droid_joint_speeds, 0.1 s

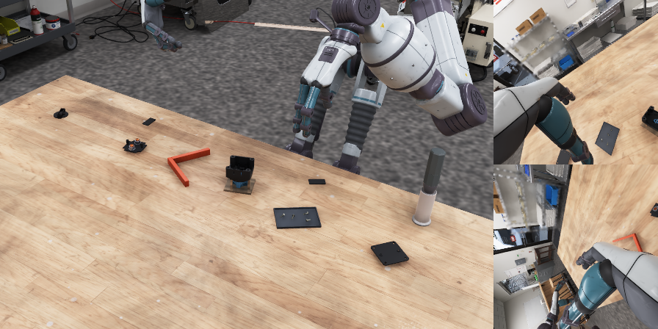R joints 44 68 -17 121 -67 40 -77, 642 -208 1194, 12 97 21, 62 10 -78, 119, tips 21 -14 152, 30 130 154, 6 130 154. L joints 63 34 -22 120 34 -106 35, 696 218 1064, 0 0 -100, -100 0 0, 119, tips 21 14 152, 30 -130 154, 6 -130 154. Torso joints 478. Base. Camera 1772 676 1699, -71 -42 -56, -52 85 3

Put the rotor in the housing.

[-0.02, -0.03, -0.05, -0.12, 0.98, -0.69, 0.81, 0.00, 0.000, 0.000, 0.000, 0.000, 0.000, 0.000, 0.000, 0.000, 0.000, 0.02, 0.00, 0.00, -0.01, 0.00, 0.00, 0.00, 0.00, 0.000, 0.000, 0.000, 0.000, 0.000, 0.000, 0.000, 0.000, 0.000, -0.003, 0.000, 0.000, 0.00]
